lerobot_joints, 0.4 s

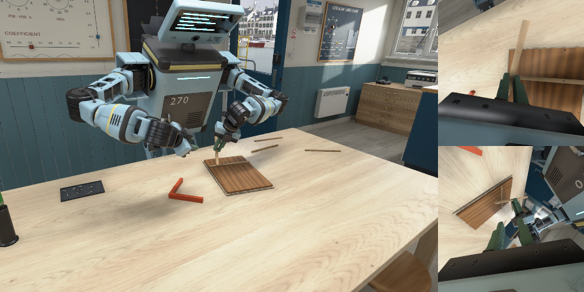R joints 103 51 -88 86 -34 80 129, 461 -180 961, -43 78 -45, -79 -7 61, 28. L joints 94 21 -83 104 98 -88 52, 348 12 865, -44 -17 -88, 40 84 -36, 10. Torso joints 419. Base. Camera 1265 -634 1321, -76 54 -37, 57 82 3
{"right_j1.pos": 102.6, "right_j2.pos": 51.5, "right_j3.pos": -87.6, "right_j4.pos": 86.5, "right_j5.pos": -33.5, "right_j6.pos": 80.2, "right_j7.pos": 129.2, "right_grip.pos": 25, "left_j1.pos": 94.0, "left_j2.pos": 21.4, "left_j3.pos": -82.9, "left_j4.pos": 103.6, "left_j5.pos": 98.1, "left_j6.pos": -87.6, "left_j7.pos": 51.8, "left_grip.pos": 9, "t1.pos": 419.4, "forward.pos": 0.0, "left.pos": 0.0, "turn_left.pos": 0.0}

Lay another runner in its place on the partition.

{"right_j1.pos": 102.5, "right_j2.pos": 51.5, "right_j3.pos": -87.6, "right_j4.pos": 86.4, "right_j5.pos": -33.5, "right_j6.pos": 80.2, "right_j7.pos": 129.2, "right_grip.pos": 25, "left_j1.pos": 95.6, "left_j2.pos": 20.7, "left_j3.pos": -86.0, "left_j4.pos": 107.8, "left_j5.pos": 93.7, "left_j6.pos": -92.1, "left_j7.pos": 41.6, "left_grip.pos": 0, "t1.pos": 419.4, "forward.pos": -0.2, "left.pos": 0.0, "turn_left.pos": 0.0}
